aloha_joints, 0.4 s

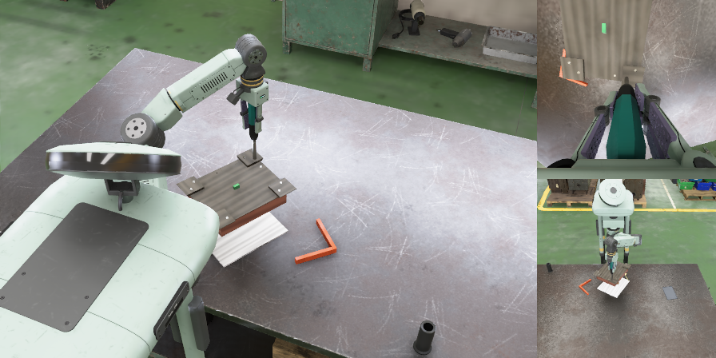R joints -41 112 70 77 71 113 161, 753 -10 327, -1 0 -100, 42 91 -1, 27. Torso joints 615. Base. Camera -530 -610 1448, 67 29 -69, 39 -92 -1
[-0.722, 1.957, 1.216, 1.350, 1.238, 1.981, 2.807, 0.22, 0.615, 0.000, 0.000, 0.000]

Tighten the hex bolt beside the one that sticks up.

[-0.729, 1.946, 1.219, 1.369, 1.244, 1.968, 2.802, 0.00, 0.615, 0.000, 0.000, 0.000]
